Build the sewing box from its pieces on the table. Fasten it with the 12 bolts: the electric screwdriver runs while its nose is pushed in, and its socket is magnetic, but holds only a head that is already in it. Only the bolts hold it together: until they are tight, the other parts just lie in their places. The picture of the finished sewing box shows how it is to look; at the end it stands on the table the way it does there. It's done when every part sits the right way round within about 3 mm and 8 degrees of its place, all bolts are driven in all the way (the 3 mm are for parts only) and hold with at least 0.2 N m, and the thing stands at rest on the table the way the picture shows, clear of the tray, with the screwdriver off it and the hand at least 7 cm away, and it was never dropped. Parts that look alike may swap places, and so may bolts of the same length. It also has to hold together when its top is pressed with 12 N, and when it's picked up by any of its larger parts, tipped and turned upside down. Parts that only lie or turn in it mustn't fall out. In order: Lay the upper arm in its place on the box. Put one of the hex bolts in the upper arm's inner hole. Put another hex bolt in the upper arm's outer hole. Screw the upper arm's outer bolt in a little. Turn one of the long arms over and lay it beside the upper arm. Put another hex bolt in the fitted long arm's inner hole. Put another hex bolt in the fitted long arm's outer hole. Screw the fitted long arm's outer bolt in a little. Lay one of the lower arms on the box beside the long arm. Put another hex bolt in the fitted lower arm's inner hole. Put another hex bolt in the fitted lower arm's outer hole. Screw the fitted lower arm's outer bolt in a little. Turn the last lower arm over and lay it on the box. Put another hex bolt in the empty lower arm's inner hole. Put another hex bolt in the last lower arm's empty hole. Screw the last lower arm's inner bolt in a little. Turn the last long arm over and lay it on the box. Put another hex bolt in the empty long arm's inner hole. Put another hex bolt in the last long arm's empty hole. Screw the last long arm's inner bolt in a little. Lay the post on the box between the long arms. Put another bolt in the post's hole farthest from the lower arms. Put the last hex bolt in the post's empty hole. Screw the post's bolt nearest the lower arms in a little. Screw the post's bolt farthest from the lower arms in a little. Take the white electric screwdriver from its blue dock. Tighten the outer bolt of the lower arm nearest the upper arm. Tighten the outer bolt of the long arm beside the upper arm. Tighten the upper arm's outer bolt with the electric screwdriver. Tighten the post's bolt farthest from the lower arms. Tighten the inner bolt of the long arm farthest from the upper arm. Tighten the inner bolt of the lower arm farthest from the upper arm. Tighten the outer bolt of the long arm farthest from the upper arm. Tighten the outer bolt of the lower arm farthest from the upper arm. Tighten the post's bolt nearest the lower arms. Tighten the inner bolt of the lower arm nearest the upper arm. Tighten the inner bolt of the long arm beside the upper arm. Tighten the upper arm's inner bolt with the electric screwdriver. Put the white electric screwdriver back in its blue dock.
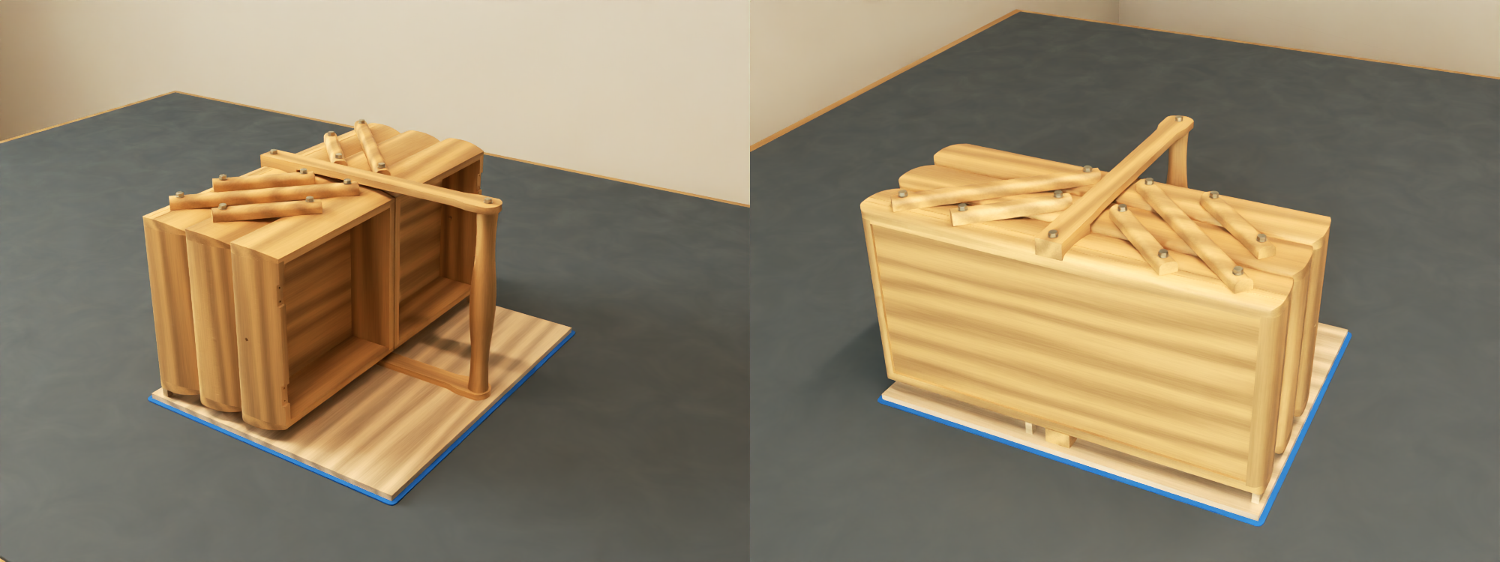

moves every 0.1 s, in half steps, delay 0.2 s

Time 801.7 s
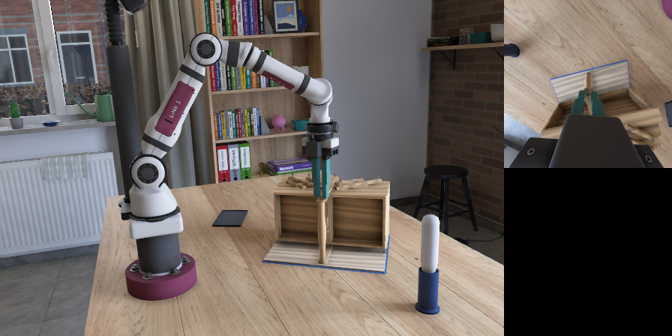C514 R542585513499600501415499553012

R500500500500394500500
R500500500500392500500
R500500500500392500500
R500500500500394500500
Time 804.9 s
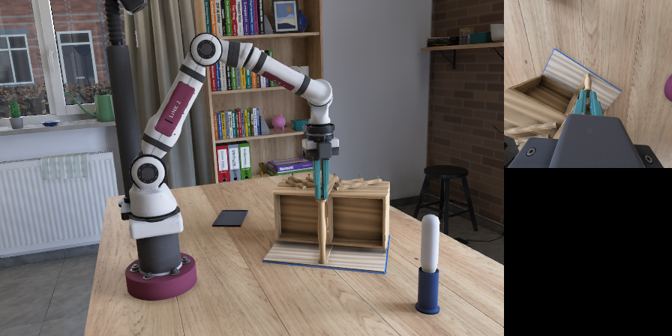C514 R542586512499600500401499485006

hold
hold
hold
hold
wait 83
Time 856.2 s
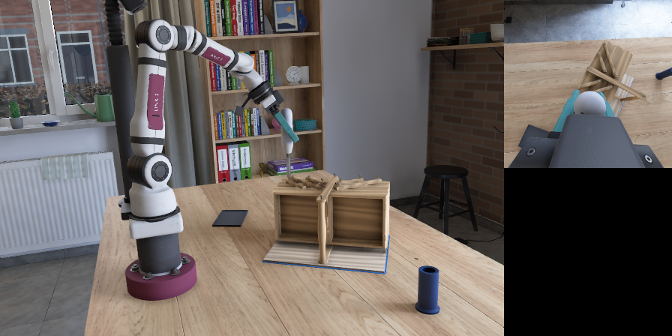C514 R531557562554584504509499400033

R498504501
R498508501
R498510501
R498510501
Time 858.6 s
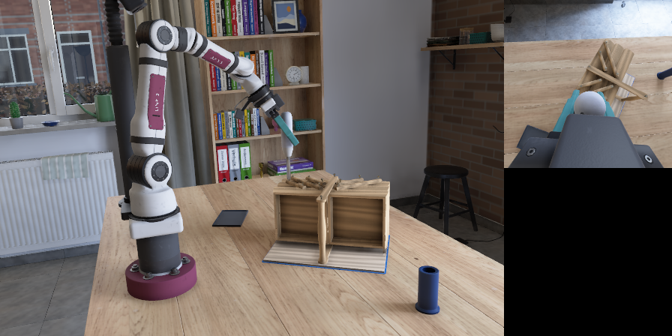C514 R531559562555584504509498400033

R500508500
hold
hold
R500508500
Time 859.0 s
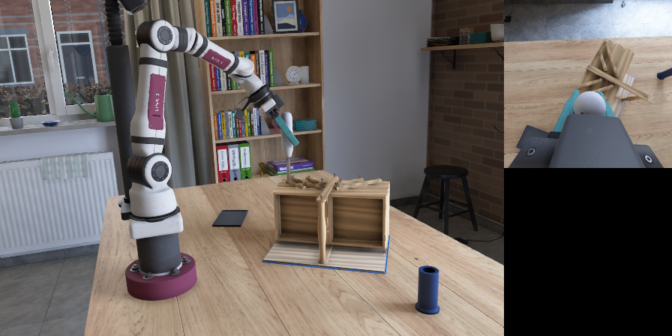C514 R531559562555584504509498400033

hold
hold
hold
R499508498
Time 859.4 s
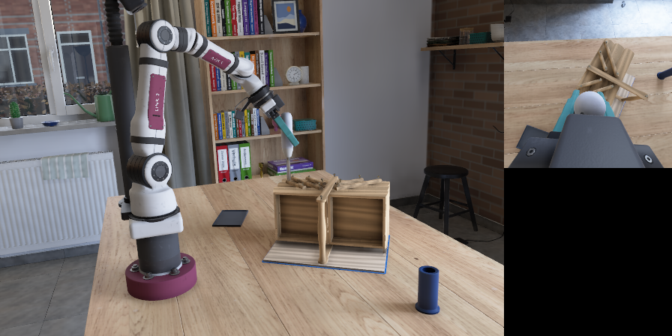C514 R531560562555584504509498400033

hold
hold
R500508500
hold
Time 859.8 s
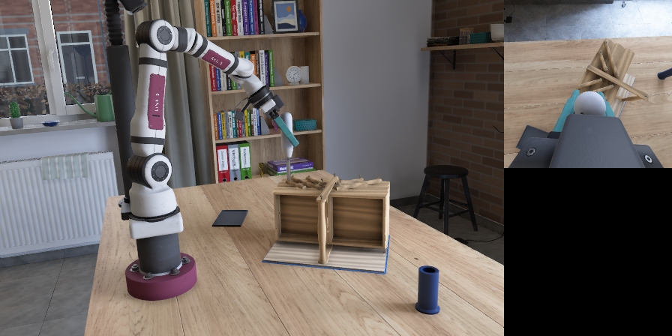C514 R531560562555584504509499400033

hold
hold
hold
hold
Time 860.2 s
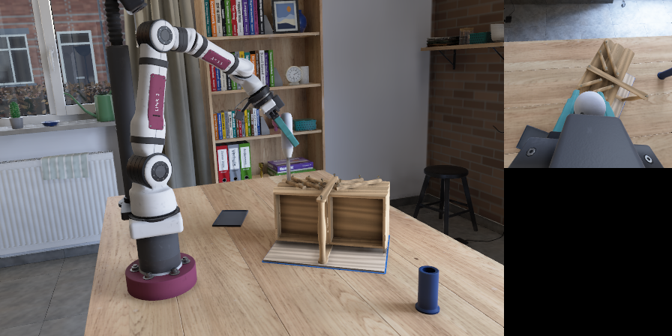C514 R531560562555584504509499400033

R500508500
hold
hold
R500508500
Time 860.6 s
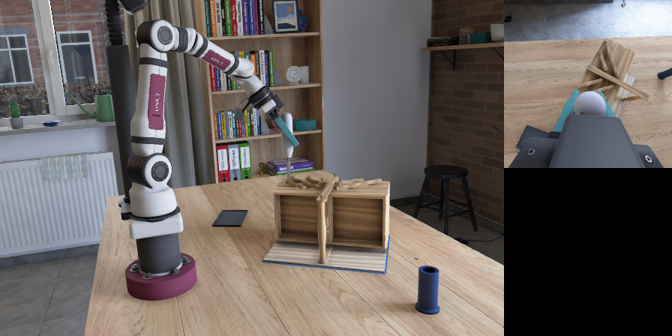C514 R531560562555584504509499400033

hold
hold
hold
R500508500
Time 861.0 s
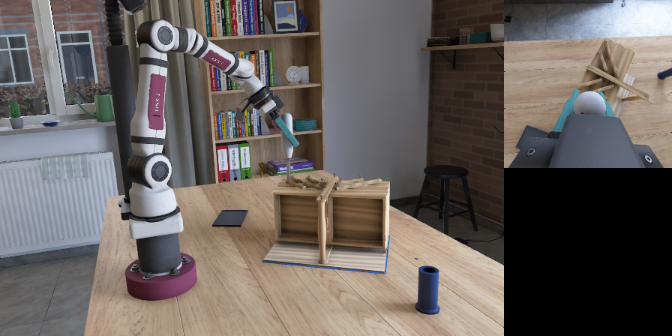C514 R531560562555584504509498400033

hold
hold
hold
hold
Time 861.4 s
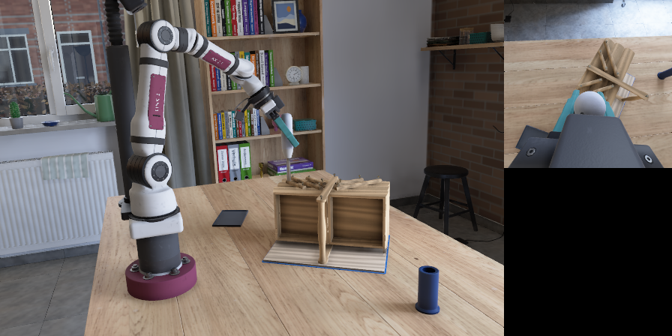C514 R531560562555584504509498400033

hold
hold
hold
hold
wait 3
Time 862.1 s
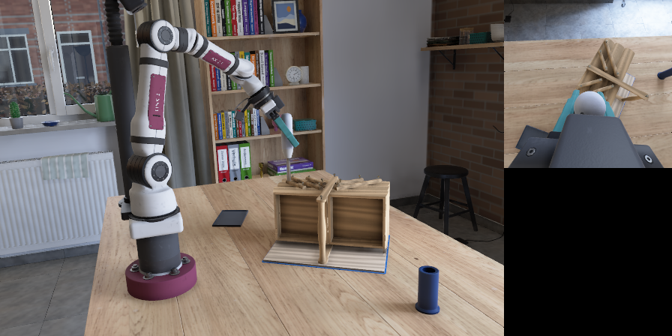C514 R531560562555584504509498400033

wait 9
R499496498
R499484498
R499480498
R502476495
R509480475
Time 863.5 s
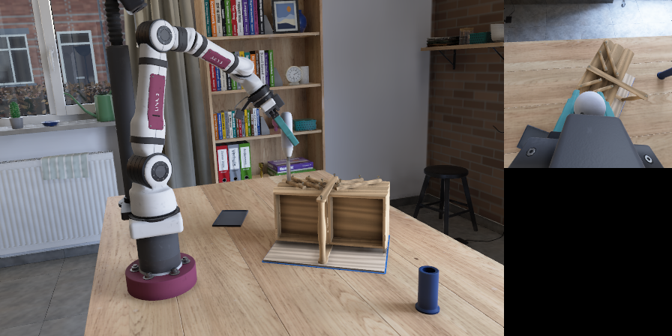C514 R531559562555584504509499400033

R519484450
R522488429
R522492418
R526498408
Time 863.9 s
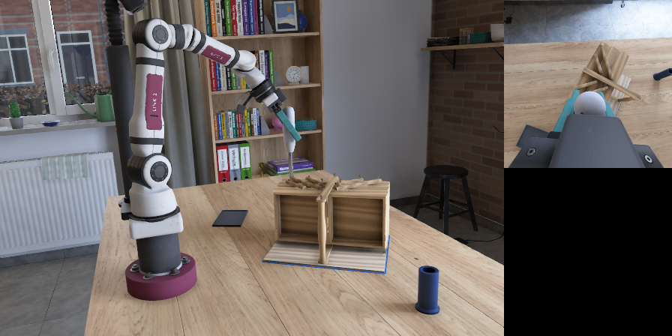C514 R533555556554584504509499400033

R532500400
R531500398
R530500400
R528500412
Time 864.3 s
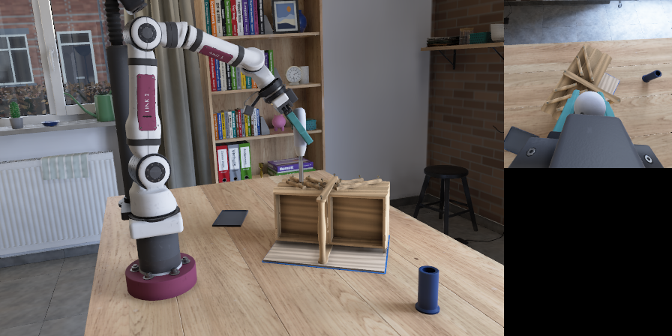C514 R539555538554584505510500400033

R526500423
R520502443
R513504461
R507506480
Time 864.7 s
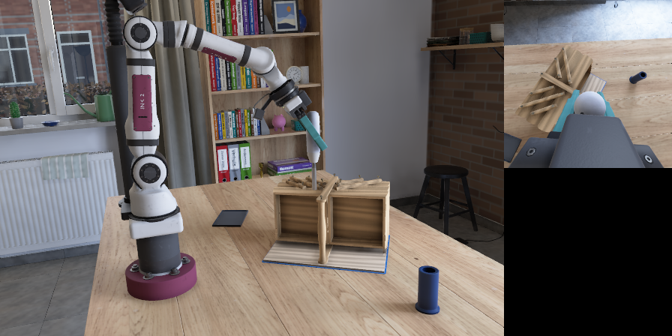C514 R545555519554584505509500400033

R502504493
R500502500
hold
hold
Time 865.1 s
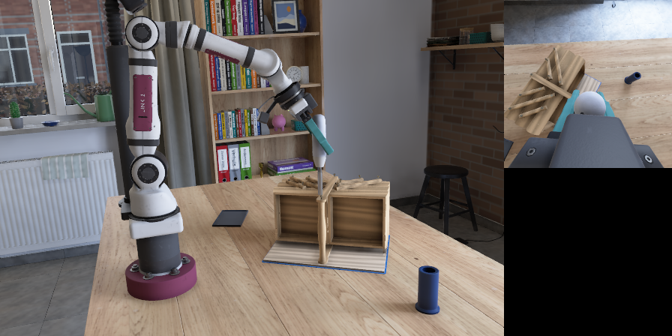C514 R547556514554584504509499400033

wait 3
R501500497
R501502497
R500502500
R501502502
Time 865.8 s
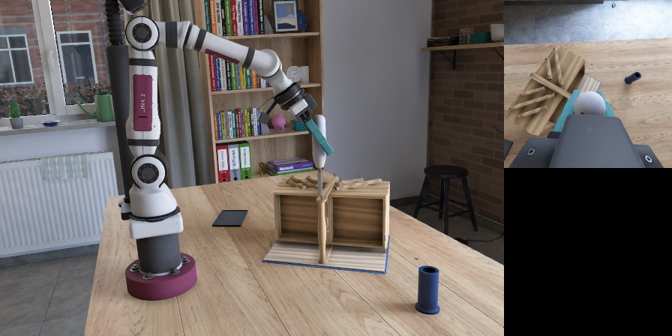C514 R547557514554584504509499400033

R501506502
R500510500500500500500
R500510500
hold
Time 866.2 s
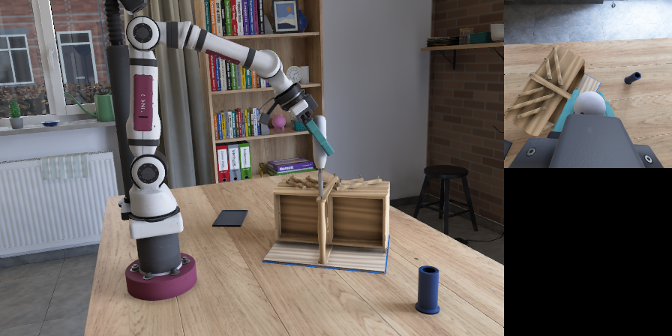C514 R547557514554584504509499400033

hold
R499506498
hold
hold
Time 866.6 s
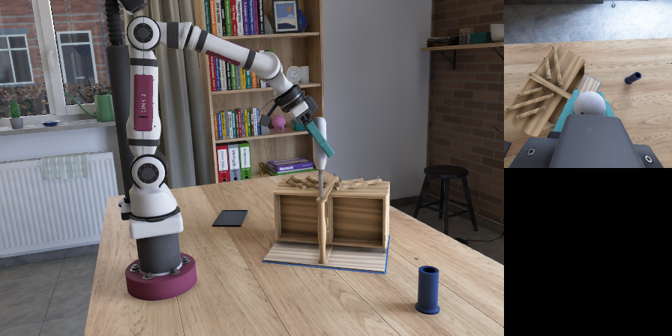C514 R547558514554584504509499400033

R502506499
hold
R502506499
hold
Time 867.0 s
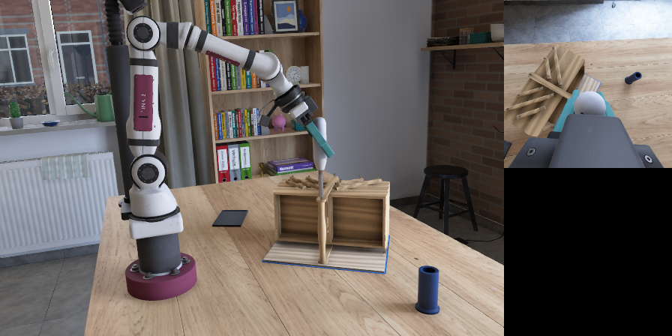C514 R547558514554584504509499400033

hold
hold
hold
hold
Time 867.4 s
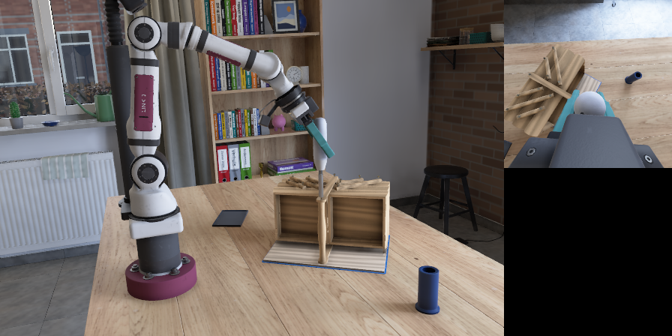C514 R547558514554584504509499400033

hold
hold
R502506499
R502508499
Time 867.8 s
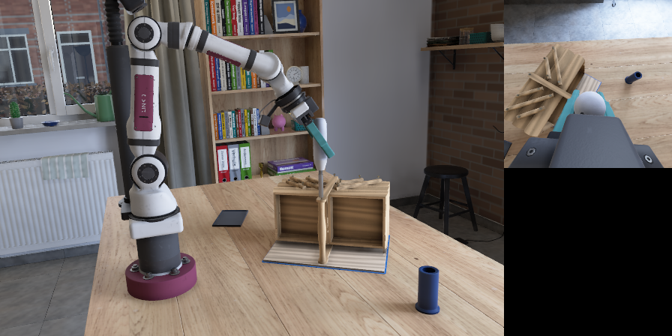C514 R547558514554584504509499400033

hold
hold
hold
R500508500
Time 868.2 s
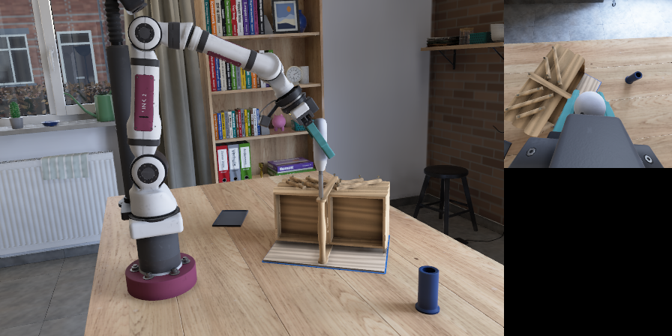C514 R547559514554584504509499400033

hold
hold
hold
R499506498
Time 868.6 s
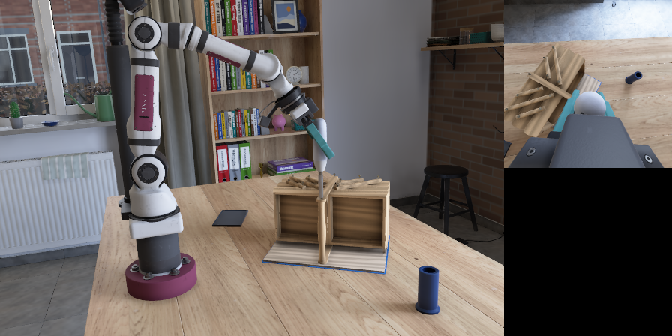C514 R547559514554584504509499400033

hold
R500506500
hold
R500506500
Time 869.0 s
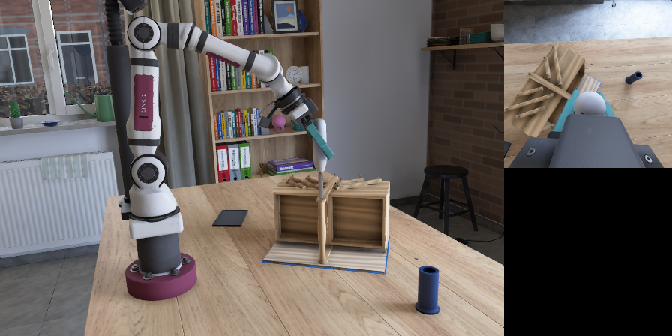C514 R547559514554584504509499400033

hold
hold
R500508500
hold
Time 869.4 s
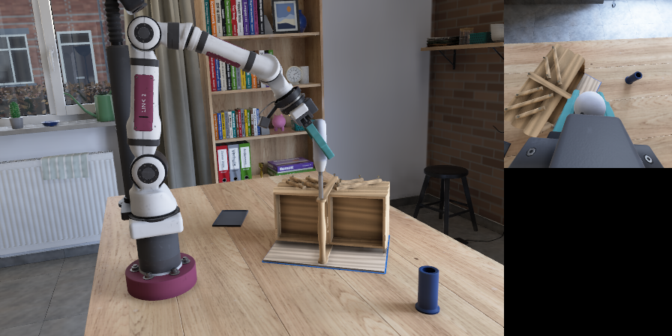C514 R547559514554584504509499400033

R502508499
R502508499
hold
hold
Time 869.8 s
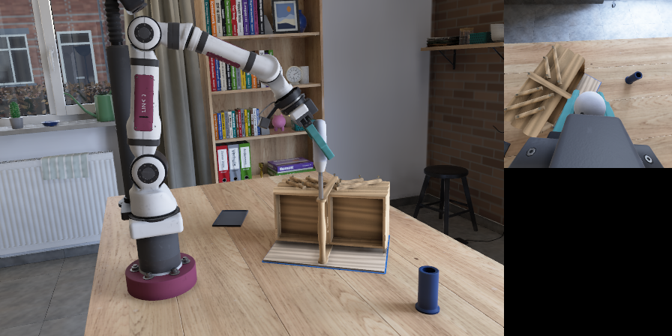C514 R547559514554584504509499400033

hold
hold
hold
hold
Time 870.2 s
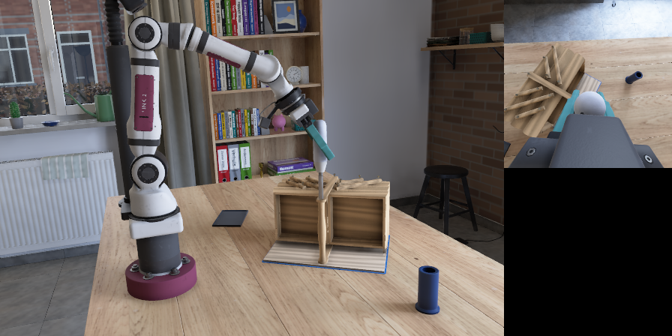C514 R547560514554584504509499400033

R500508500
hold
hold
hold
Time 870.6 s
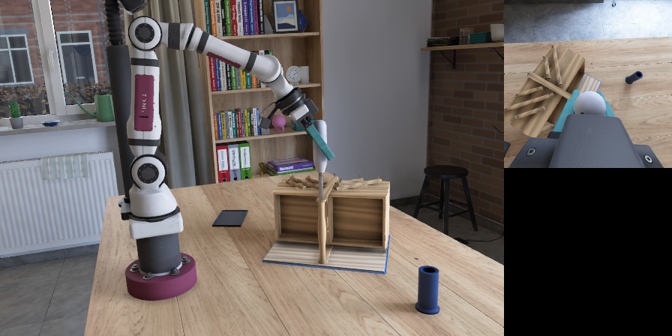C514 R547560514554584504509499400033

R502508499
hold
hold
R500508500
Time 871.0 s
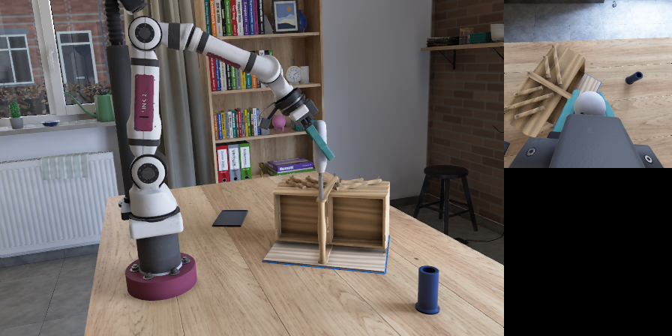C514 R547560514554584504510499401033

hold
hold
hold
hold
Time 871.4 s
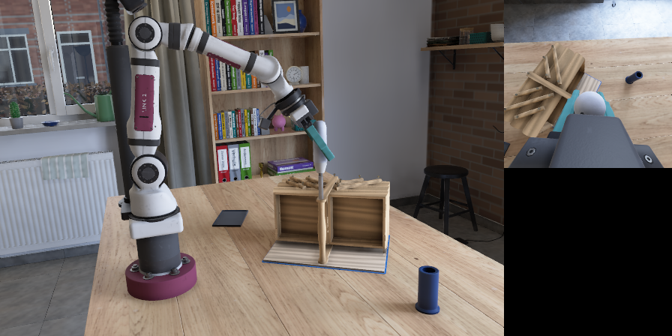C514 R547560514554584504509499400033

hold
hold
hold
hold
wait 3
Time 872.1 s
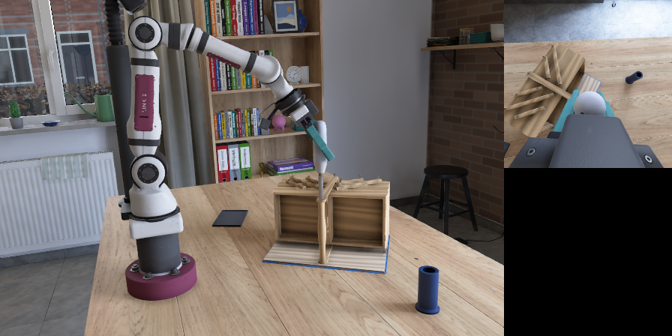C514 R547560514554584504509499400033

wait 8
R502502499
R501492502
R501484502
R500480500
R508474510
